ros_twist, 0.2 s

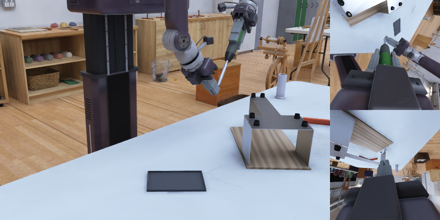R 431 -21 933, 15 65 -74, -98 -1 -21, 2. L 408 111 1068, 16 -65 -74, 18 -72 67, 32. Base. Camera 1084 -903 1231, -67 67 -32, 71 71 1

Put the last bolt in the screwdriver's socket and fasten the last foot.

right_twist: {linear: {x: 0.000, y: 0.000, z: 0.000}, angular: {x: 0.00, y: 0.00, z: 0.00}}
right_gripper: {position: 0.000}
left_twist: {linear: {x: 0.000, y: 0.004, z: 0.007}, angular: {x: 0.00, y: 0.00, z: 0.00}}
left_gripper: {position: 0.022}
cmd_vel: {linear: {x: 0.000, y: 0.000}, angular: {z: 0.00}}
